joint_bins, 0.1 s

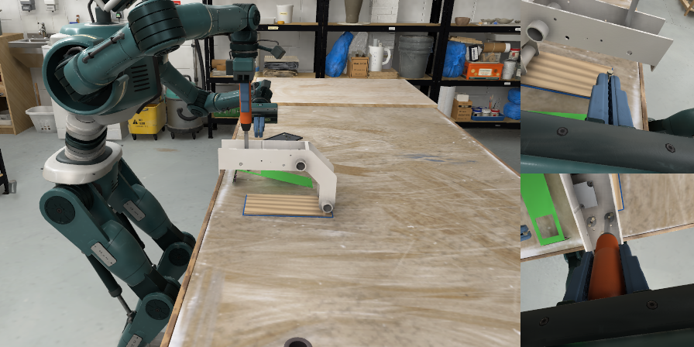R joints 119 38 -103 108 -67 88 67, 412 -135 286, 1 0 -100, 0 -100 0, 29. L joints 33 34 -37 103 -79 62 -55, 438 24 165, 1 -94 -35, -100 0 0, 2. Torso joints 356. Base. Camera 487 -1218 560, -3 92 -39, 100 4 0

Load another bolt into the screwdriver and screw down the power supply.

128 128 128 128 128 128 128 1 128 128 128 128 128 128 128 0 128 128 128 128
